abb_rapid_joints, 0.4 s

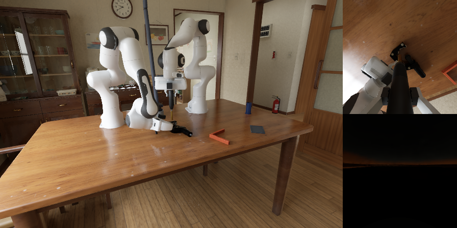R joints 17 30 9 146 102 69 3, 335 -37 809, -18 94 -28, -98 -19 -1, 0. L joints 28 -12 28 147 8 43 17, 305 -1 990, 0 0 -100, 55 83 0, 32. Camera 1354 -440 1218, -88 37 -30, 39 92 -3
T_ROB_R: MoveAbsJ [17.1,30.0,8.7,146.1,102.3,68.5,2.8], vmax, fine, tool0;
T_ROB_R: g_MoveTo 0.0;
T_ROB_L: MoveAbsJ [28.5,-11.6,27.9,146.9,7.6,43.4,17.0], vmax, fine, tool0;
T_ROB_L: g_MoveTo 31.8;

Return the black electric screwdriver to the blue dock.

T_ROB_R: MoveAbsJ [17.4,31.0,8.7,145.7,102.6,67.8,2.6], vmax, fine, tool0;
T_ROB_L: MoveAbsJ [22.4,-17.5,22.0,152.6,8.9,44.0,20.8], vmax, fine, tool0;
T_ROB_L: g_MoveTo 0.1;
